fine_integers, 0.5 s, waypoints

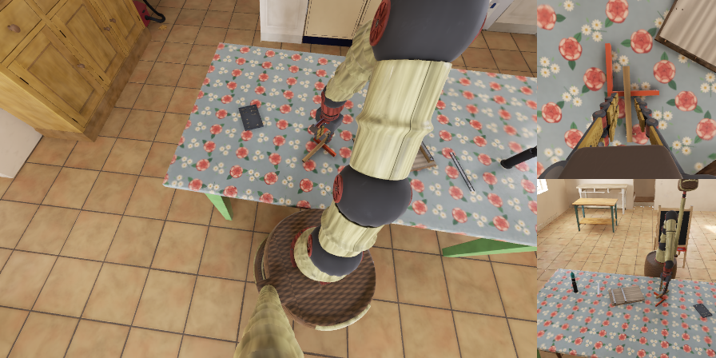R 470 -230 844, 8 -15 -99, -91 -42 -1, 32. Base. Camera 32 171 1609, 38 -13 -91, -31 -95 0
46965,-22974,84371,25674,-16460,2207,3241,0,0,0

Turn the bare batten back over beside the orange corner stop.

48153,-26206,82285,25762,-16306,2222,2694,3,4,0
